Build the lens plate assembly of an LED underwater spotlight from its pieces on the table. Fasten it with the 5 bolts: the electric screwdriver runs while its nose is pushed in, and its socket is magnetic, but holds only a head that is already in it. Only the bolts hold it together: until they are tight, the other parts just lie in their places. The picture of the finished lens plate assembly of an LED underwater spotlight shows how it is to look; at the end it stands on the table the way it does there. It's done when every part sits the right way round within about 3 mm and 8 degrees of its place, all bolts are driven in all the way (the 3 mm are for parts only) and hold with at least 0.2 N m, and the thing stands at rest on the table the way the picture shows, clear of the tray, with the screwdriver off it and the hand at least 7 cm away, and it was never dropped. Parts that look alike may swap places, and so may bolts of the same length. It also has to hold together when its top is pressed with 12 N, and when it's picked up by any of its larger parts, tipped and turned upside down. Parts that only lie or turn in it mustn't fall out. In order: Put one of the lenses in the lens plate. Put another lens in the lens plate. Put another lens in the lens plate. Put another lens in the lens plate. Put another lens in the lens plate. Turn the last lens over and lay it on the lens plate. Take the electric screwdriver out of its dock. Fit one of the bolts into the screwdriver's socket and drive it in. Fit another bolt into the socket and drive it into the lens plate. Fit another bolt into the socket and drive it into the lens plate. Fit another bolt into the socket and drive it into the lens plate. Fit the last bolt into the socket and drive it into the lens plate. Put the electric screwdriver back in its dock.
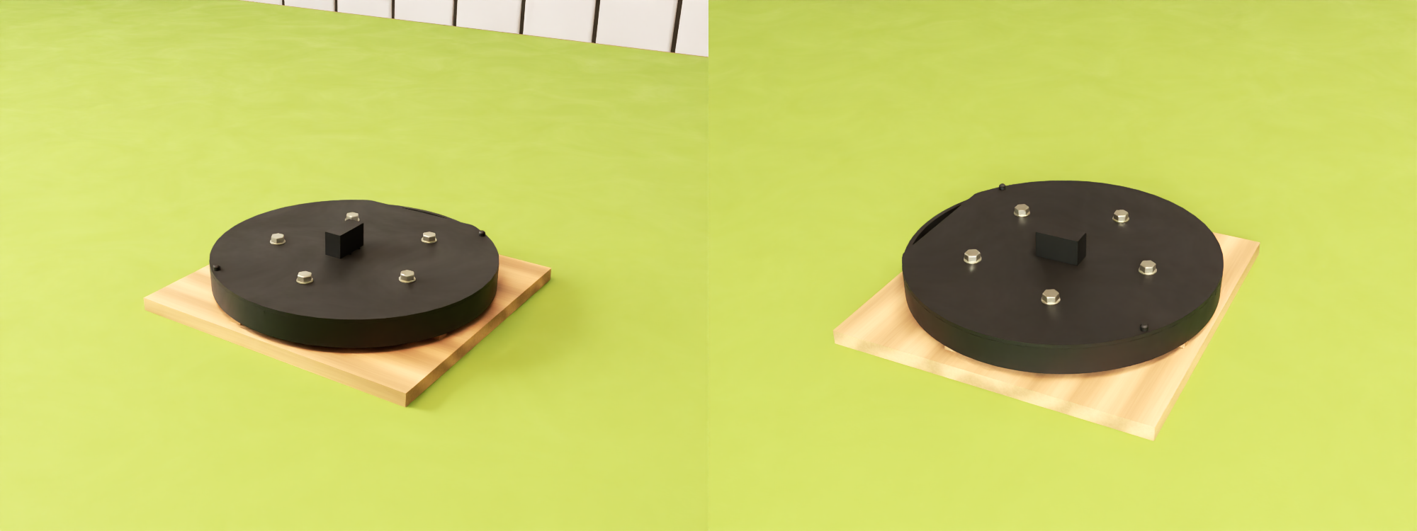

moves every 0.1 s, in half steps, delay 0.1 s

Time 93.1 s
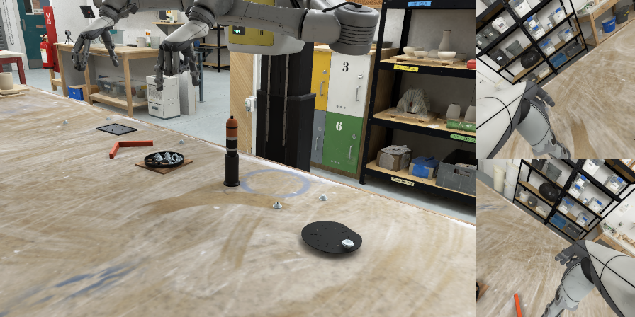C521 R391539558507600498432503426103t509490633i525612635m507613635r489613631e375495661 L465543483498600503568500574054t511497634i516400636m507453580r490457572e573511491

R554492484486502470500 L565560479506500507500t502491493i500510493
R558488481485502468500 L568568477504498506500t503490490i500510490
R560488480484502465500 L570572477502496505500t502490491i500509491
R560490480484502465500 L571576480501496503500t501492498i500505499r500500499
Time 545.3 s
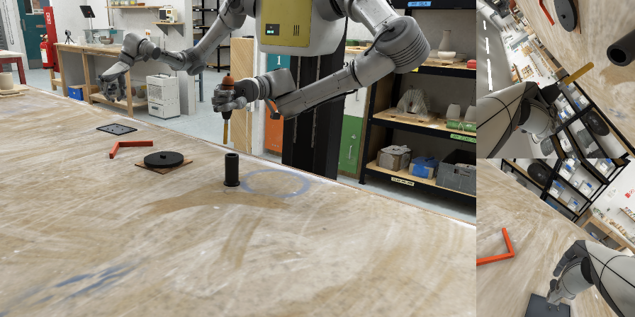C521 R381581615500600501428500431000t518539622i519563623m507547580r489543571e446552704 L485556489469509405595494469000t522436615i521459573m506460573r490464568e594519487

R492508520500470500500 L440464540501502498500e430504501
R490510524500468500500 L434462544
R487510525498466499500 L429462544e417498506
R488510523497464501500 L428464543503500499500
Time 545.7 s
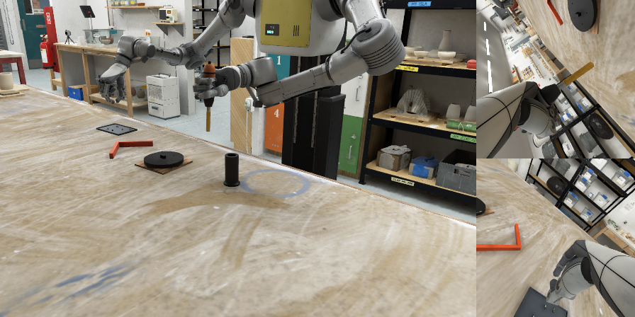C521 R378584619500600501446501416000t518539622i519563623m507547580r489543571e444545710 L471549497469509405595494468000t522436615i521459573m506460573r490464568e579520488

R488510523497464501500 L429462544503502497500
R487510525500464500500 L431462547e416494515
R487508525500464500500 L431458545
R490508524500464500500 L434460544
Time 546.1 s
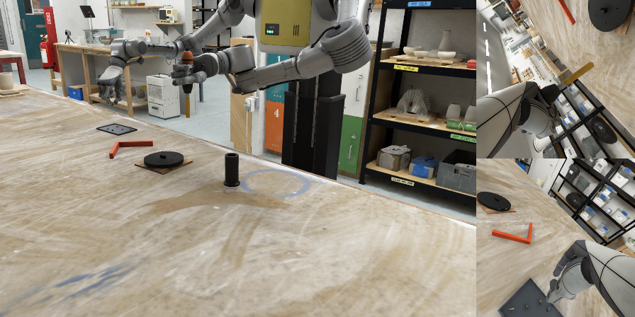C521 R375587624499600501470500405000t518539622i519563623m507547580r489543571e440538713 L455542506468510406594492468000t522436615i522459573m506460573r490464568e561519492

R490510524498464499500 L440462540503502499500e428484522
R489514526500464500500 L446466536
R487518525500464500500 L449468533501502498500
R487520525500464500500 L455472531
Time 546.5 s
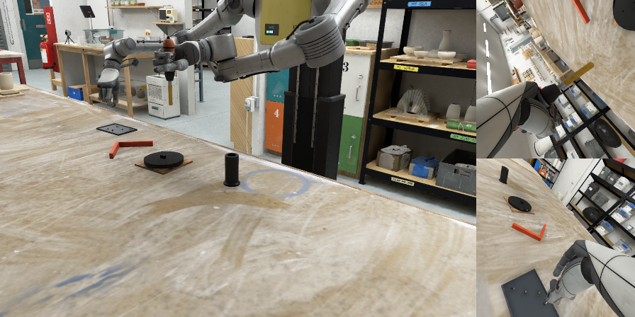C521 R372590630499600500496500400000t518539622i519563623m507547580r489543571e436534712 L443535514468510406594491467000t522436615i522459573m506460573r490464568e547517496

R488522523500464500500 L461474527503502499500
R488524523500464500500 L467478523
R491522522500466500500 L471482518e467486517
R492520520500468500500 L476484516m500491489
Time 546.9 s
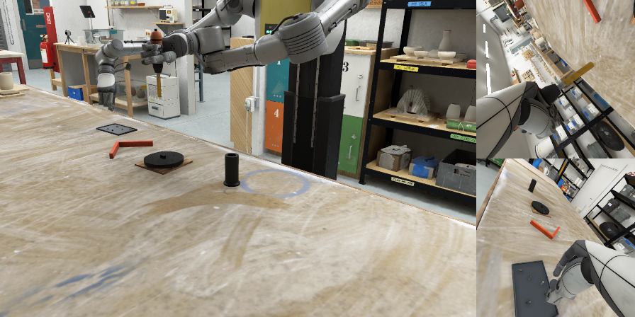C521 R369596635499600499522499402000t518539622i519563623m507547580r489543571e432533707 L434531519468511406594491467000t522436615i522459573m506460573r490464568e539515500

R492518518500468500500 L481486514
R493518517501470498500 L490492509
R493516517502474501500 L496492505r500492489
R494514515502478501500 L501494503
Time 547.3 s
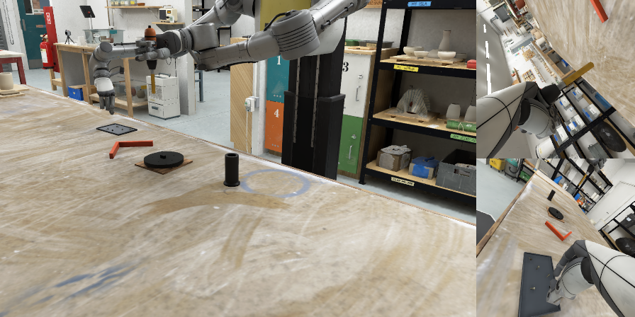C521 R367600638500600498542499409000t518539622i519563623m507547580r489543571e428533700 L431530521467511406594491466000t522436615i522459573m506460573r490464568e536514502

R495512513502480501500 Lm500491490
R495512513502482501500
R496516509502486501500
R500520506
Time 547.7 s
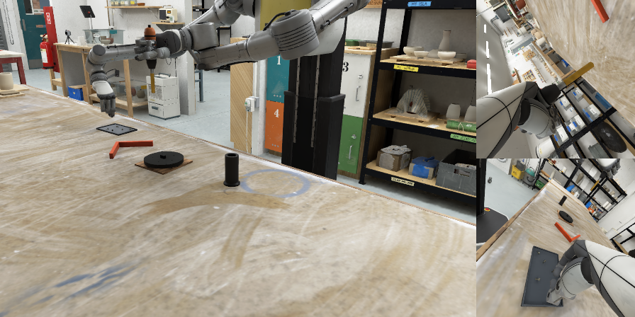C521 R365604641500600499554499416000t518539622i519563623m507547580r489543571e425533694 L431529521467511406594491466000t522436615i522459573m506460573r490464568e536513502

R503520503500498500500
R504516502
R503508499
Lr499492489
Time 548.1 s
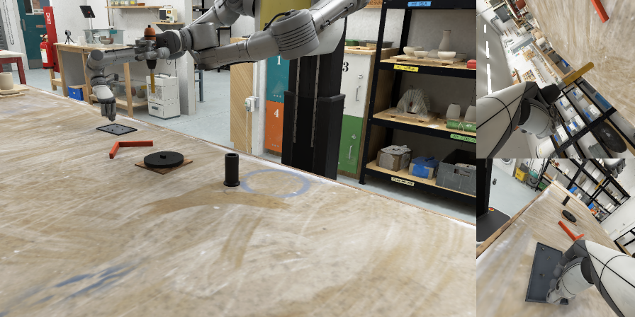C521 R365608641500600499554499416000t518539622i519563623m507547580r489543571e425535692 L431529521467511406594491466000t522436615i522459573m506460573r490464568e536513502

hold
hold
hold
hold
hold
hold
hold
Li501492486
hold
hold
hold
hold
hold
Lr499491490
hold
hold
hold
hold
hold
Lm500491491
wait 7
Lr500492489
hold
R506498500
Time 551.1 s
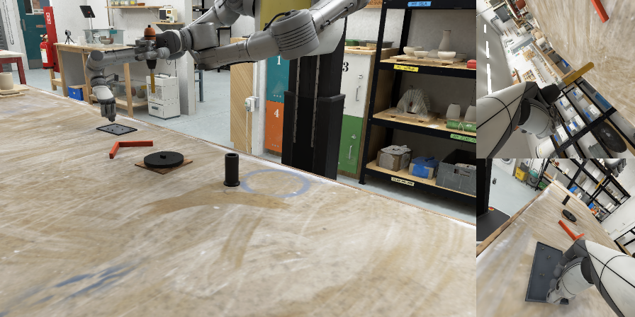C521 R365608641500600499554499416000t518539622i519563623m507547580r489543571e425535692 L431529521467511406594491466000t522436615i522459573m506460573r490464568e536513502

R512500503
R517504505
R526508506 Lm499491490
R528510505
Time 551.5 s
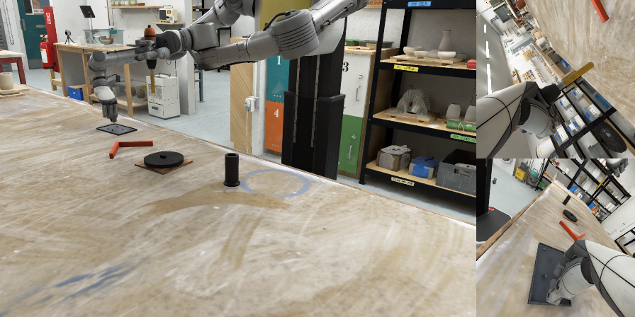C521 R368609642500600499554499416000t518539622i519563623m507547580r489543571e427536695 L431529521467511406594491466000t522436615i522459573m506460573r490464568e536513502

R526512505
R520514504 Lm500491490
R512516503
R504514502
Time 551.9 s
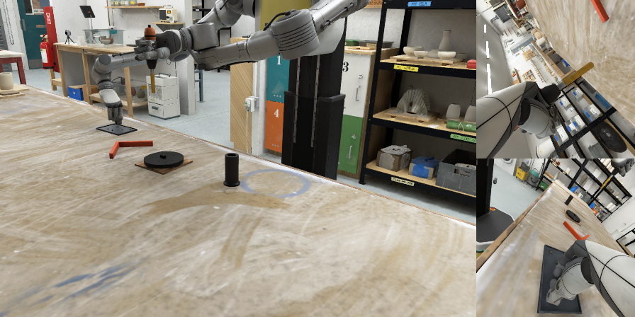C521 R372613643500600499554499416000t518539622i519563623m507547580r489543571e429538697 L431529521467511406594491466000t522436615i522459573m506460573r490464568e536513502

R503510499
R504506500
hold
hold
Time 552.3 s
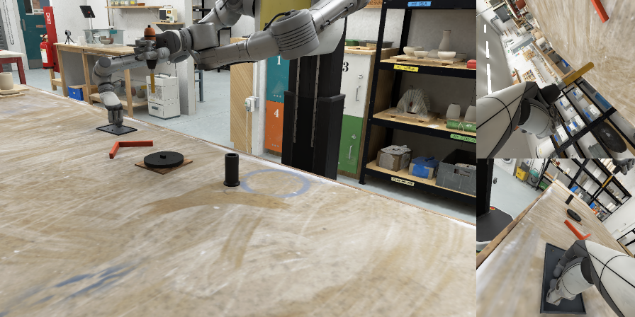C521 R372614643500600499554499416000t518539622i519562623m507547580r489543571e429539696 L431529521467511406594491466000t522436615i522459573m506460573r490464568e536513502

Ri499501501 Lr499492490
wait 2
Rt500503500i500498501
Rt500504500i500497501
Ri500496501 Li500492486
R501500503t501504500i501496500
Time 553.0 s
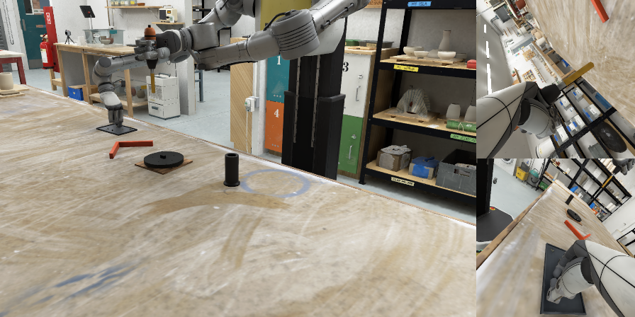C521 R372614642500600499554499416000t518542622i519560623m507547580r489543571e429539696 L431529521467511406594491466000t522436615i522459573m506460573r490464568e536513502

Rt501504500i501496500
Rt500501500i500499500 Lm501491490
Rt500504498i500496498m500500498r500500498
Rt501507497i501493497m500500496r500500497 Li501492486
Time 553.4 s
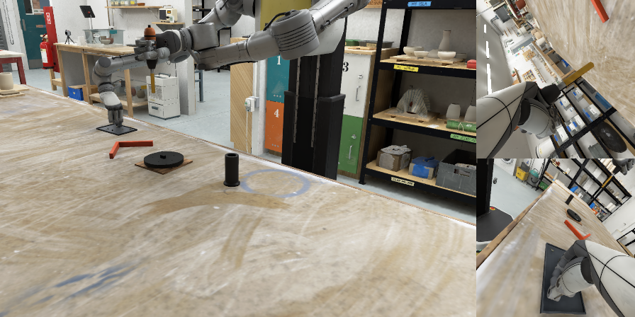C521 R372614643500600499554499416000t519544622i520558623m507547580r489543571e429539696 L431529521467511406594491466000t522436615i521459573m506460573r490464568e536513502

Rt501507497r500500497
Rt501506498i501495498m500500497r500500497 Lm500491490
Rm500500497r500500497
Rm500500497r500500497
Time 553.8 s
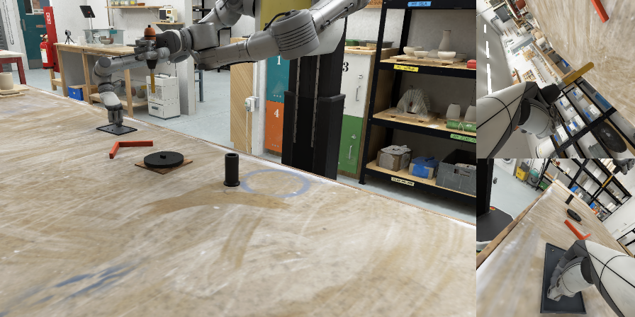C521 R372614643500600499554499416000t519545622i520557623m507547575r489544567e429539696 L431529521467511406594491466000t522436615i522459573m506460573r490464568e536513502

Rm500500497r500500497
Rm500500497r500501497
Rm500500497r500501497
Rm500500497r500501497
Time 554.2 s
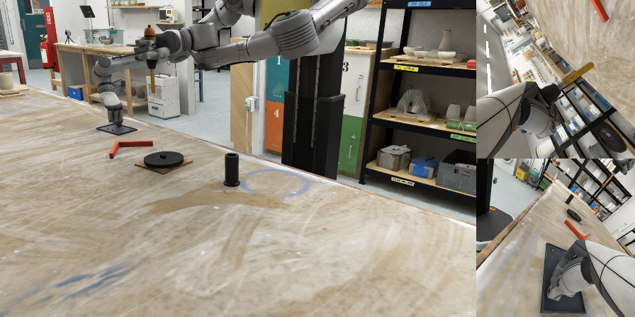C521 R372614643500600499554499416000t519545622i520557623m507547571r489544563e429539696 L431529521467511406594491466000t522436615i522459573m506460573r490464568e536513502

Rm500500497r500501498
Rm500501498
Rm500501498r500502499
Rm500501499 Lm499491490
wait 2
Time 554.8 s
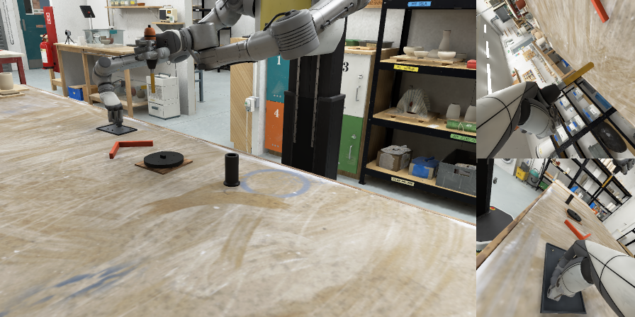C521 R372614643500600499554499416000t519545622i520557623m507548568r489547560e429539696 L431529521467511406594491466000t522436615i522459573m506460573r490464568e536513502

hold
hold
hold
hold
hold
Lm500491490
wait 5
Lm501491489r500491490
hold
hold
hold
Lm500491490
hold
hold
Lr499492490
hold
R504494502 L502496496
R504484502 L499496491
R502468501 L497496481m499491490
R498454499501502503500t501506497 L495496470
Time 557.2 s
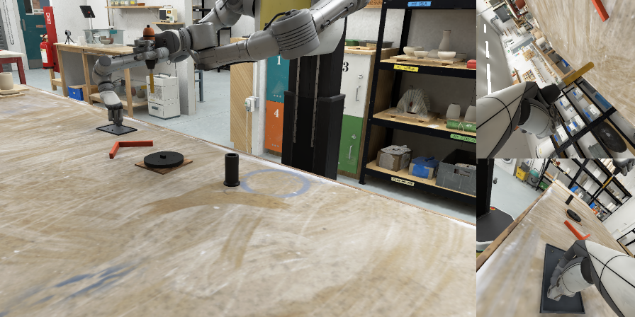C521 R372612643500600499554499416000t519545622i520557623m507548568r489547560e430537698 L430529519467511406594491466000t522436615i522459573m506460573r490464568e536513502

R483452495502506510500 L493496465
R463462489505512519500 L493496465
R449472483507518525500 L494496467m500491490e506488492
R442474482509522530500 L496496472
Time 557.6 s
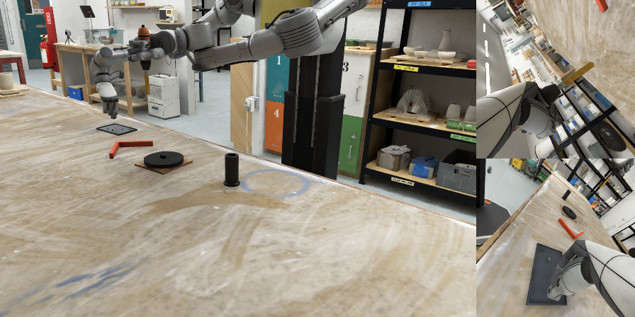C521 R364604641488599503547508412000t519545622i520557623m507548568r489547560e429534700 L428529512467511406594491466000t522436615i522459573m506460573r490464568e538512500

R439472481508522532500 L498498480
R436468477506520533500 L499498487
R435464473501520535500 L501498492
R440458468498518536500
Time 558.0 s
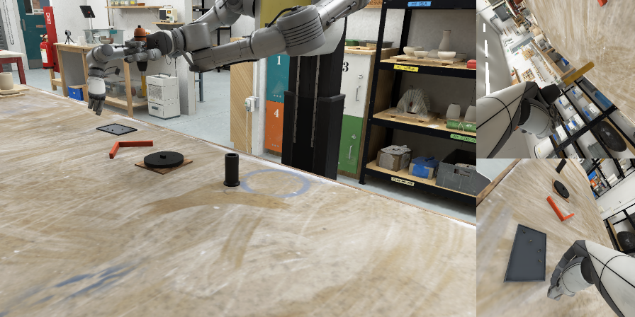C521 R349598636468594511530521407000t519545622i520557623m507548568r489547560e427533699 L427529508467511406594491466000t522436615i522459573m506460573r490464568e539511499

R442456467493518536500
R441454465493516536500 L504496500
R443452461491514537500
R449446457488512538500
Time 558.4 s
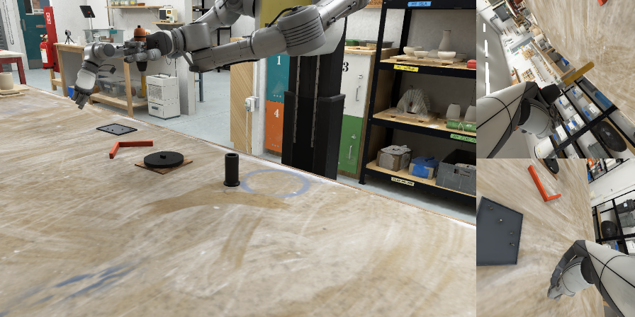C521 R336589629448584512514522403000t519545622i520557623m507548568r489547560e427535696 L427529508467511406594491466000t522436615i522459573m506460573r490464568e539511499

R455442451485510537500
R461438449483508536500
R463436448481506535500
R469436446481504535500
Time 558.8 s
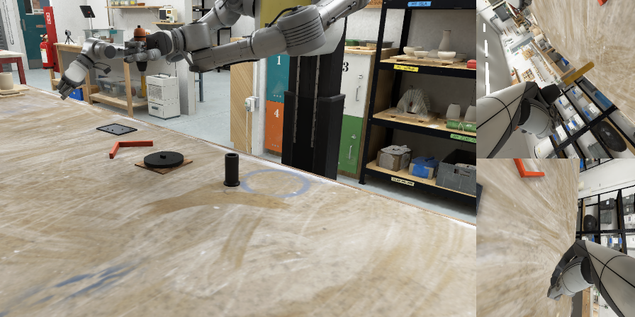C521 R326577619429570507503512401000t519545622i520557623m507548568r489547560e428539692 L427529508467511406594491466000t522436615i522459573m506460573r490464568e539511499

R477436441479500535500 Lm501491491
R489438439476496536500
R498436436477492534500
R504434434478490532500
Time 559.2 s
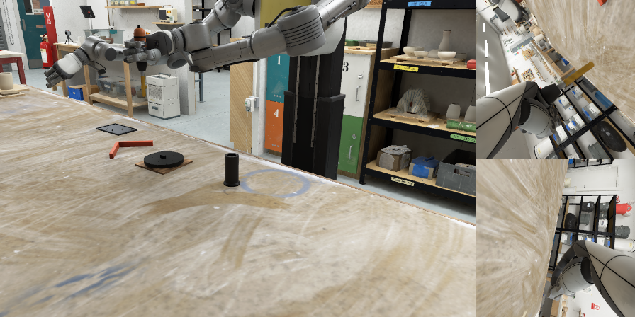C521 R321564606415553496504498400000t519545622i520556623m507548568r489547560e429545686 L427529508467511406594491466000t522436615i522459573m506460573r490464568e539511499

R509434432476488531500
R518438432477486529500 Lm500491490
R529444430479482528500
R541448428480478526500
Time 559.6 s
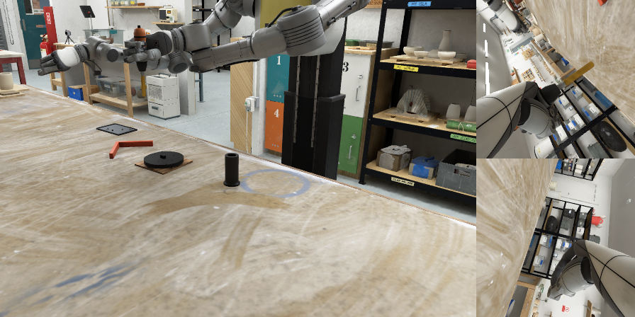C521 R324550591408532480516484402000t519545622i520556623m507548568r489547560e431548681 L427529508467511406594491466000t522436615i522459573m506460573r490464568e539511499

R549454429481474525500
R556458428481472525500
R561464428484470524500 Lr499492489
R567472428485468520500 Lm499491490
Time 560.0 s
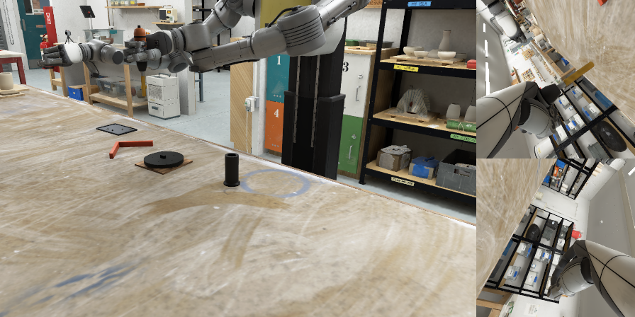C521 R334541575409513460537477410000t519545622i520556623m507548568r489547560e429546682 L427529508467511406594491466000t522436615i522459573m506460573r490464568e539511499

R573482433489468517500
R582492439494466515500
R585496442495464513500
R584500444495464513500e457432493
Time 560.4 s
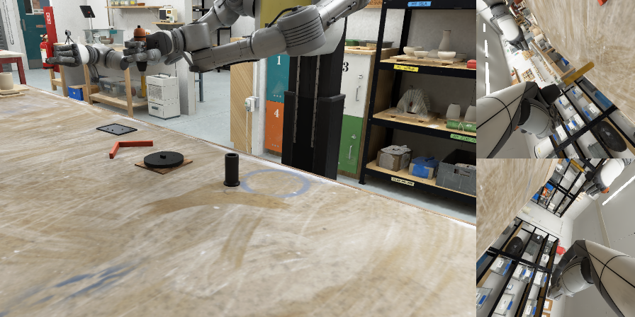C521 R350538560420500440559476422000t519545622i520556623m507548568r489547560e423536684 L427529508467511406594491466000t522436615i522459573m506460573r490464568e539511499

R585506447497464512500
R587512452500464511500
R591520458502464510500 Lm500491490
R591526464506464507500
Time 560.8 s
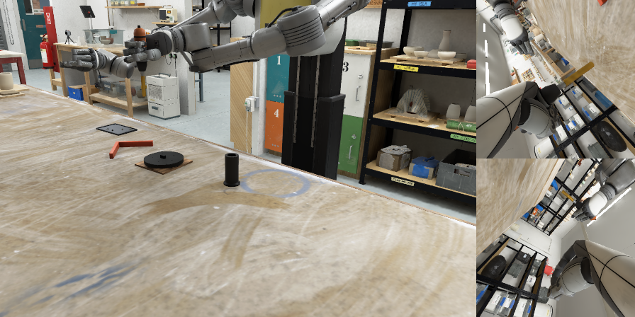C521 R368541549437493422577481439000t519545622i520556623m507548568r489547560e417528681 L427529508467511406594491466000t522436615i522459573m506460573r490464568e539511499

R591532469507464505500
R590532472507464505500e478468465
R590534472508464506500
R586536471508464506500
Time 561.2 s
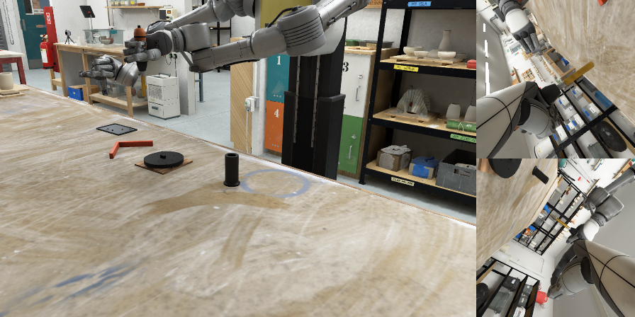C521 R387548543458495409590486459000t519545622i520556623m507548568r489547560e414522676 L427529508467511406594491466000t522436615i522459573m506460573r490464568e539511499

R587542474510464506500 Lm501491490
R589544483513464505500 Lr499491490
R587548493514466502500
R585552499516466502500
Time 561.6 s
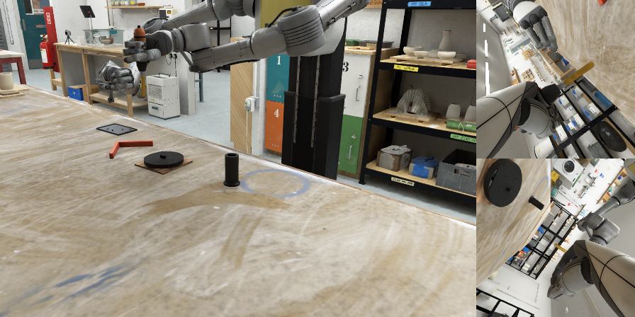C521 R406557538482501402598491482000t519545622i520556623m507548568r489547560e412520669 L427529508467511406594491466000t522436615i522459573m506460573r490464568e539511499

R578550500516468502500
R568544498514470502500e492488451
R560540497514474502500 Lm500491490
R556536495513476501500
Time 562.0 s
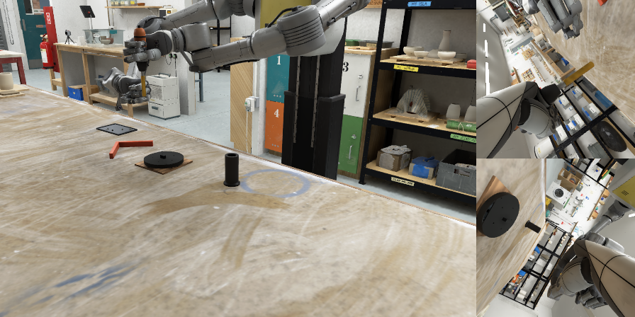C521 R421568538502511401600493501000t519545622i520556623m507548568r489547560e411519661 L427529508467511406594491466000t522436615i522459573m506460573r490464568e539511499

R553532498510480502500
R546528500510482502500
R539524499508484501500
R533518499506488500500
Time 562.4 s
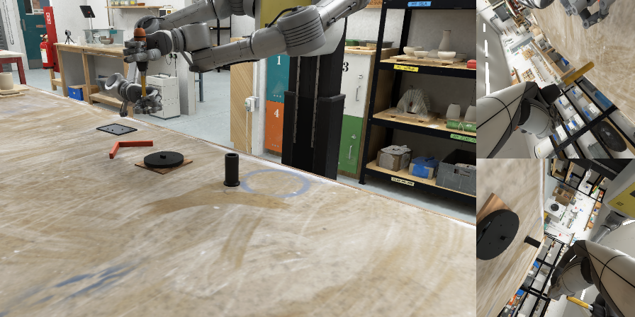C521 R430574538515517403599494514000t519545622i520556623m507548568r489547560e411519655 L427529508467511406594491466000t522436615i522459573m506460573r490464568e539511499

R526514500506490500500 Lr500492490
R517508501 Lm499491490
R511504500502496501500
R508500501
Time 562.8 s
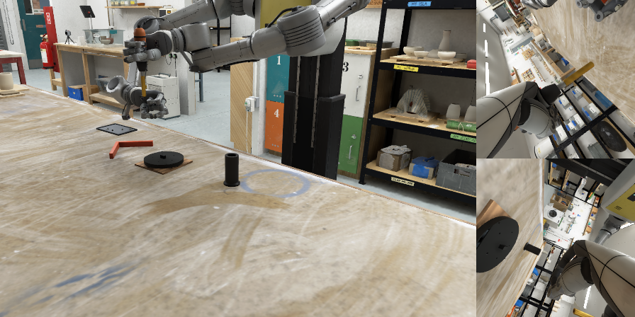C521 R434577538520520404598493519000t519545622i520556623m507548568r489547560e411520652 L427529508467511406594491466000t522436615i522459573m506460573r490464568e539511499

hold
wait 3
Rt502506498
Lm500491490
hold
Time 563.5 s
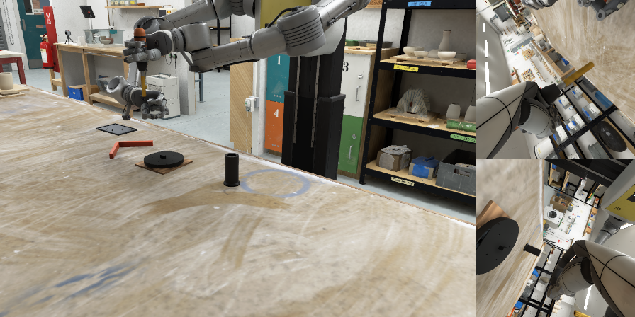C521 R434577538520520404598493519000t519545622i520556623m507548568r489547560e411520652 L427529508467511406594491466000t522436615i522459573m506460573r490464568e539511499

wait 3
Lr499492490
Ri501495497
Lm501491490
hold
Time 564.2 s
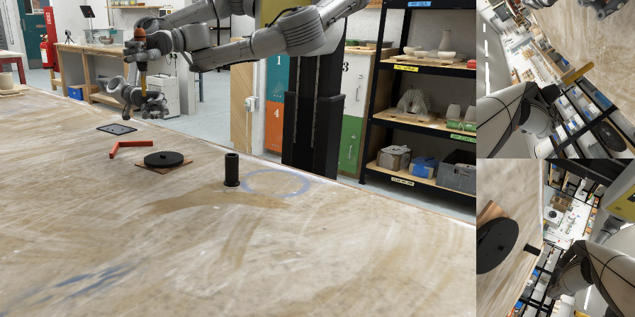C521 R434577538520520404598493519000t519545622i520557623m507548568r489547560e411520652 L427529508467511406594491466000t522436615i522459573m506460573r490464568e539511499

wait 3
Rt502505498
Rt502505498 Li501492487
Rt502505498 Lm500491491
Rt502505498
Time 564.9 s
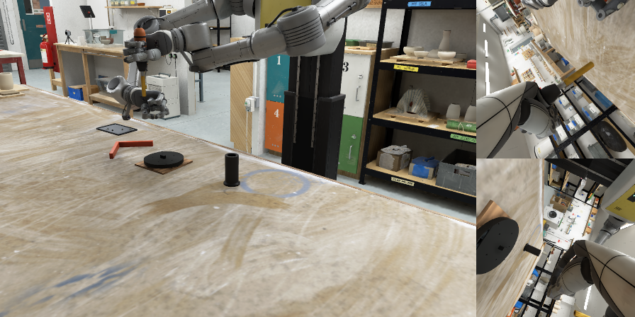C521 R434577538520520404598493519000t519545622i520556623m507548568r489547560e411520652 L427529508467511406594491466000t522436615i522459573m506460573r490464568e539511499

Rt502506498
hold
Lm499491490
Rt502505497
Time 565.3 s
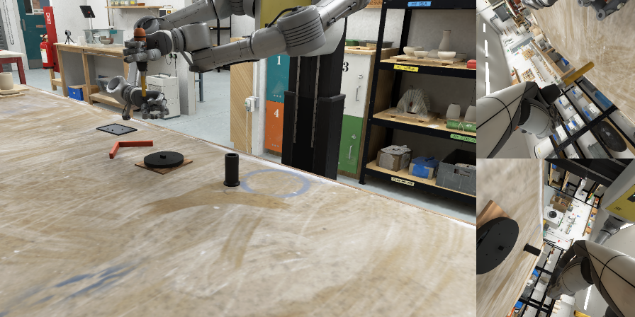C521 R434577538520520404598493519000t519546622i520557623m507548568r489547560e411520652 L427529508467511406594491466000t522436615i522459573m506460573r490464568e539511499

Rt502505497
Rt502505497
Rt502506498
Rt502506498 Lm500491490
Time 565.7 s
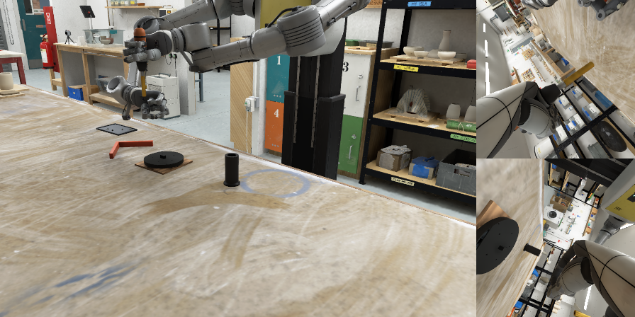C521 R434577538520520404598493519000t519545622i520556623m507548568r489547560e411520652 L427529508467511406594491466000t522436615i522459573m506460573r490464568e539511499

Rt502506498
Rt502506498 L505498504
Rt502505498 L506502511
Rt502505498 L508510518
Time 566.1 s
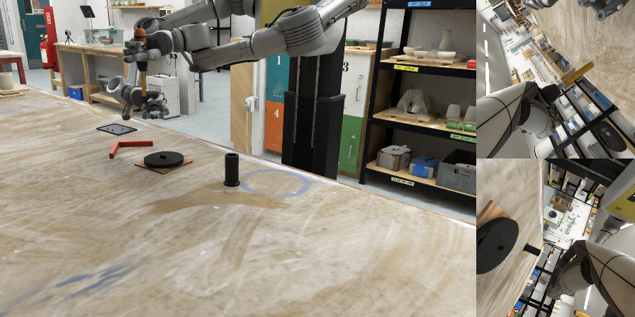C521 R434577538520520404598493519000t519546622i520557623m507548568r489547560e411520652 L427530509467511406594491466000t522436615i522459573m506460573r490464568e539511499

Rt502505497 L510518528
Rt502505497 L511522535
Rt502505498 L512526538
Rt502506498 L511524535e489520515
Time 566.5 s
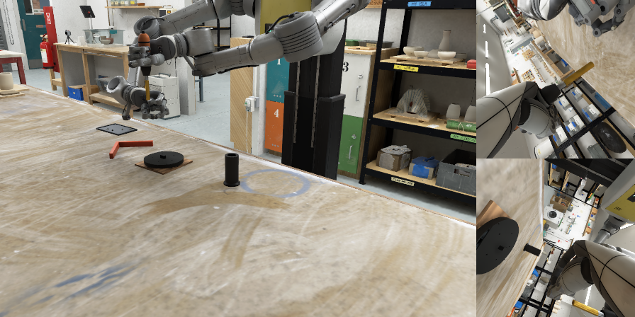C521 R434577538520520404598493519000t519545622i520556623m507548568r489547560e411520652 L429535515467511406594491466000t522436615i522459573m506460573r490464568e538516502

Rt502506498 L511522535
Rt502506497 L510520528
Rt502505497 L508520518
Rt502505497 L506518511i500492486m501491490
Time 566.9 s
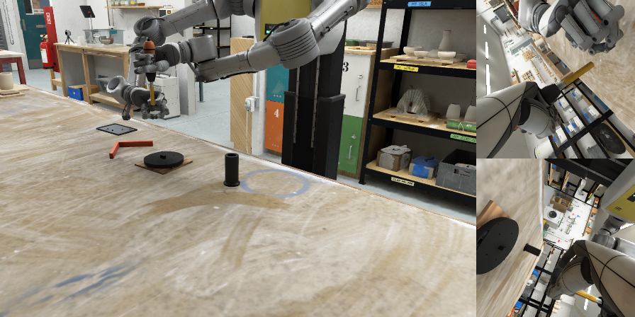C521 R434577538520520404598493519000t519545622i520556623m507548568r489547560e411520652 L430540521467511406594491466000t522436615i522459573m506460573r490464568e536520505

Rt502506498 L504514506
Rt502506497 L504508502
Rt502506497 Lm500491490
Rt502506497
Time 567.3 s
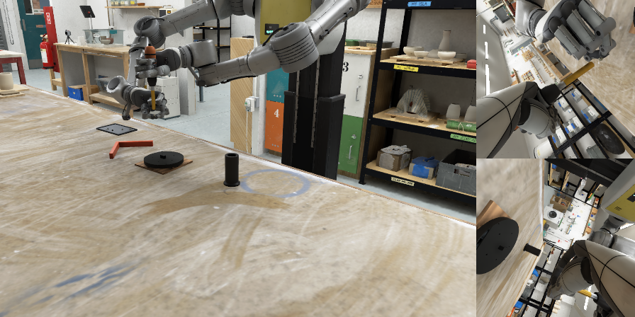C521 R434577538520520404598493519000t519545622i520556623m507548568r489547560e411520652 L430542522467511406594491466000t522436615i521459573m506460573r490464568e536521505

Rt502506497i500495498
Rt502506497
Rt503506497
Rt502506498
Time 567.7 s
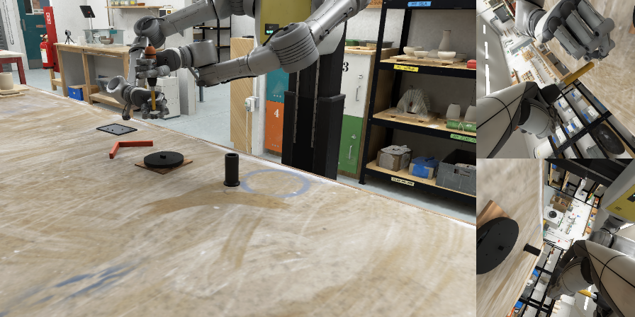C521 R434577538520520404598493519000t519545622i520557623m507548568r489547560e411520652 L430542522467511406594491466000t522436615i521459573m506460573r490464568e536521505

Rt502506498
Rt502506498
Rt502505497
Rt502505497i501495497
